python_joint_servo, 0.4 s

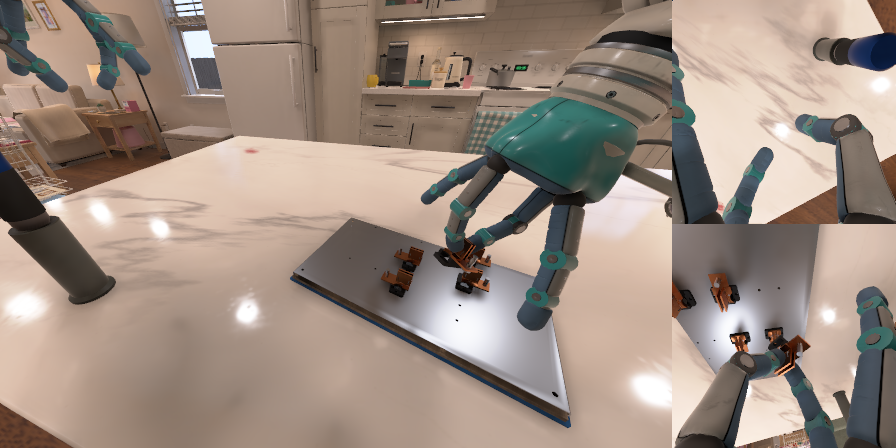R joints 77 57 -80 127 84 -58 -20, 351 -107 114, 1 37 -93, -26 90 35, 2, tips 0 -8 124, 80 0 120, 0 8 123, -79 0 120. L joints 72 71 -49 104 -84 103 -141, 451 330 249, 0 0 -100, -99 17 0, 32, tips 0 23 123, 96 0 108, 0 -23 123, -95 0 110. Torso joints 403. Base. Camera 166 7 254, 83 7 -56, 8 -100 0
right.servo_j([1.351, 1.003, -1.404, 2.216, 1.463, -1.011, -0.346])
right.gripper.move(0.002)
right.move_thumb(0.000, -0.008, 0.124)
right.move_index(0.080, 0.000, 0.120)
right.move_middle(0.000, 0.008, 0.123)
right.move_ring(-0.079, 0.000, 0.120)
left.servo_j([1.252, 1.247, -0.859, 1.819, -1.469, 1.804, -2.455])
left.gripper.move(0.032)
left.move_thumb(0.000, 0.023, 0.123)
left.move_index(0.096, 0.000, 0.108)
left.move_middle(0.000, -0.023, 0.123)
left.move_ring(-0.095, 0.000, 0.110)
torso.move(0.403)
base.move(0.000, 0.000, 0.000)

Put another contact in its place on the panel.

right.servo_j([1.395, 0.950, -1.498, 2.219, 1.395, -1.106, -0.960])
right.gripper.move(0.000)
right.move_thumb(0.000, -0.001, 0.119)
right.move_index(0.079, 0.000, 0.120)
right.move_middle(0.000, -0.002, 0.118)
left.gripper.move(0.033)
left.move_thumb(0.000, 0.023, 0.124)
left.move_index(0.096, 0.000, 0.109)
left.move_ring(-0.096, 0.000, 0.108)
